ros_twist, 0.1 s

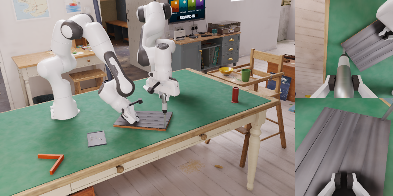R 438 -40 34, 23 63 -75, 91 -41 -6, 12. L 602 49 197, 0 0 -100, -98 -18 0, 30. Camera 1823 -744 797, -81 45 -38, 51 86 -5

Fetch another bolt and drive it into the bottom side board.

right_twist: {linear: {x: 0.000, y: 0.000, z: 0.000}, angular: {x: 0.00, y: 0.00, z: 0.00}}
right_gripper: {position: 0.012}
left_twist: {linear: {x: 0.005, y: 0.002, z: 0.049}, angular: {x: 0.00, y: 0.00, z: 0.00}}
left_gripper: {position: 0.000}
